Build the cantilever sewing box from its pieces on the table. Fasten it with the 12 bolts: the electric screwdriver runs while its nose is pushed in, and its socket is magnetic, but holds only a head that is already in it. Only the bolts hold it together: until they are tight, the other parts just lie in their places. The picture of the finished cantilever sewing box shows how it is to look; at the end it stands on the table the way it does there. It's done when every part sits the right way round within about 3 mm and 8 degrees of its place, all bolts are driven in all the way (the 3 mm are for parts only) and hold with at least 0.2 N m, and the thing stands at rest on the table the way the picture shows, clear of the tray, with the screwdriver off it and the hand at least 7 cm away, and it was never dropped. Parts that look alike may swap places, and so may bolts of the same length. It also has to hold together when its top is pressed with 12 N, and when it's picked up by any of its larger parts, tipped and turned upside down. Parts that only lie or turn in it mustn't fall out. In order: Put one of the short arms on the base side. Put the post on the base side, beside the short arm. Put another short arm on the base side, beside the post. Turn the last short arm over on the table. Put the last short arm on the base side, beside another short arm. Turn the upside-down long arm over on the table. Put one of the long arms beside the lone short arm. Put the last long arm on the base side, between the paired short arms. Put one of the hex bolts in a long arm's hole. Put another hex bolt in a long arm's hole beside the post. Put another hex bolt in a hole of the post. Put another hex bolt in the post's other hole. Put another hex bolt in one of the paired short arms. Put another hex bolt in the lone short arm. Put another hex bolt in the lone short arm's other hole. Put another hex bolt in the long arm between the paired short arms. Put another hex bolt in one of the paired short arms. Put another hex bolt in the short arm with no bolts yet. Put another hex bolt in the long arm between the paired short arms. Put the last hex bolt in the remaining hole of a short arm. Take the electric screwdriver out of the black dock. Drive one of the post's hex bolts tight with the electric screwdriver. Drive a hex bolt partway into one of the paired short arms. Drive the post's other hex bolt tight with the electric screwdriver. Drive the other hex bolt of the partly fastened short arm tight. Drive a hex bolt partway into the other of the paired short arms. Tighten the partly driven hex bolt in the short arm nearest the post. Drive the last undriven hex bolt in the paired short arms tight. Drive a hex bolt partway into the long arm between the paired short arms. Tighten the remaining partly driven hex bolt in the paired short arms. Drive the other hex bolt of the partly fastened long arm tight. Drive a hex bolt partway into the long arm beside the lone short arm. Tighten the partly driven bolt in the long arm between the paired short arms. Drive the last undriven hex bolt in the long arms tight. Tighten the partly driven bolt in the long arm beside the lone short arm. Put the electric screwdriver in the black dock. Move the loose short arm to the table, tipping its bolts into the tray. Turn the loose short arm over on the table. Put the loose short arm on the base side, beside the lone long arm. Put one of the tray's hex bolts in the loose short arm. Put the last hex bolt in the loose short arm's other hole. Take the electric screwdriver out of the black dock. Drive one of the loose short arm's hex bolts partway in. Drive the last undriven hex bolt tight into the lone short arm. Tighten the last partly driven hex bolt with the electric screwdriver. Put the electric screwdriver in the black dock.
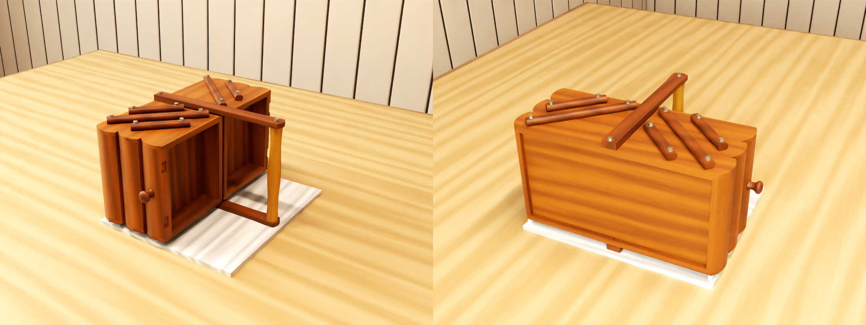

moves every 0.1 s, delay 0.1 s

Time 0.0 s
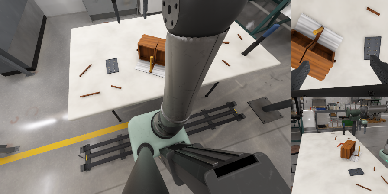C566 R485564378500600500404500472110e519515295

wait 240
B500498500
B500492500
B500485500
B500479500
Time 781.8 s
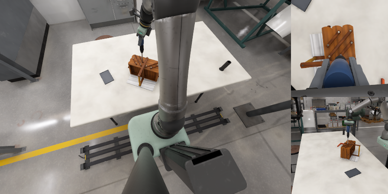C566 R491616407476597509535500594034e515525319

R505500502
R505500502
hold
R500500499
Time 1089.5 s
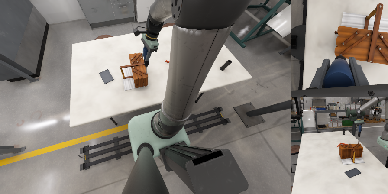C566 R500615371477597488457501590034e523516298

R499491499500501500500
R495490501501505501500
R489491504500510501500
R481493506500513500500
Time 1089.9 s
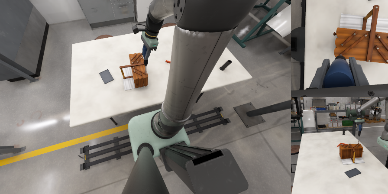C566 R497611371475596490464500593034e523516296

R473496507500514499500
R471498508500513500500
R473499508500511500500
R479500507500510500500
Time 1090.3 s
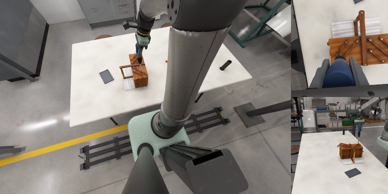C566 R485610375475597494483501599034e520516298

R484501505501509500500
R489501503501507501500
R493500502500506501500
R496500502500505500500
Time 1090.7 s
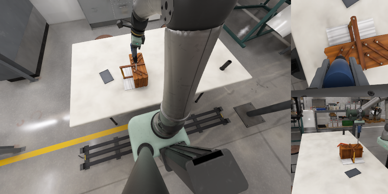C566 R480611376474596498495501600034e519517299

R498500502500503500500
R499501500500502500500
R500501500500502500500
hold
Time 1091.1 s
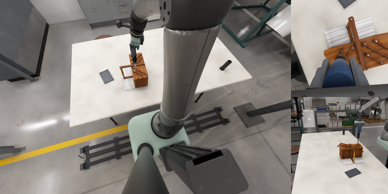C566 R479612377474597499499501600034e518517299

R500500500
hold
R500500500
hold
hold
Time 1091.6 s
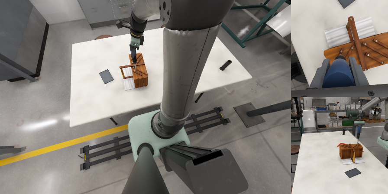C566 R479612377474596499499501600034e518517299

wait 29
R497500501
R495500501
R495500501
R496500500
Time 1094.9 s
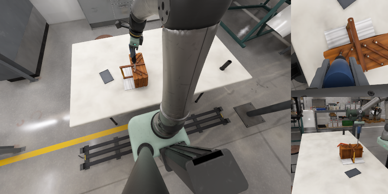C566 R478613377474597499499500600034e518517300

R496500500
R497500501
R498500501
R499499500
